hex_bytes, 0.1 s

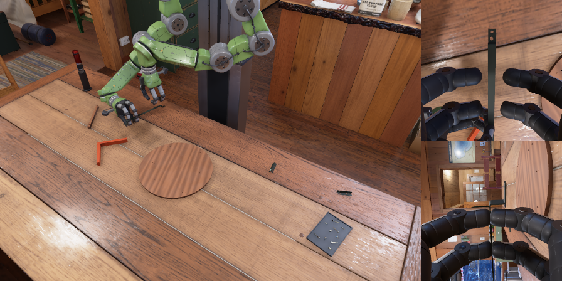R -344 833 1051, 66 1 -76, -1 100 1, 0, tips 18 -7 130, 18 6 130, -18 6 130, -18 -7 130. L -261 791 1134, 0 100 1, 65 0 -76, 18, tips 18 17 131, 18 -17 131, -18 -17 130, -18 17 130. Base. Camera 1710, 0 68 74, 100 0 0

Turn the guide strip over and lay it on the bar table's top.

800800800800800800FF68008008008008008008008008008008008007FB801813800800800DC0800800800800800800800800800800800800800800800
